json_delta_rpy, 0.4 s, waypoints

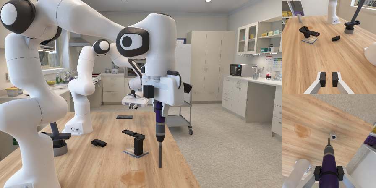R 514 -506 369, 0 0 -100, 36 -93 0, 30. L 424 370 176, -38 -83 -40, -92 40 3, 12. Camera 425 -1118 524, 5 99 -16, 100 -5 0

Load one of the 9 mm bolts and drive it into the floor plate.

{"right": {"position": {"x": 1.6, "y": 118.4, "z": 6.1}, "rotation": {"roll": 0.1, "pitch": 0.4, "yaw": -10.4}, "grip": 0.01}, "left": {"position": {"x": -16.9, "y": 110.9, "z": -31.8}, "rotation": {"roll": 18.4, "pitch": -18.6, "yaw": -11.9}}}
